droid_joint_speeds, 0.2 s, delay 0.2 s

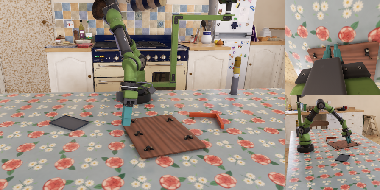R joints 42 34 45 111 139 -44 -53, 450 -68 63, 27 -12 -96, -95 -17 -25, 12. Camera 1259 -83 433, -95 9 -31, 9 100 1

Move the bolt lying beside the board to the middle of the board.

[-0.08, 0.21, 0.00, -0.18, 0.04, -0.35, -0.35, 0.87]
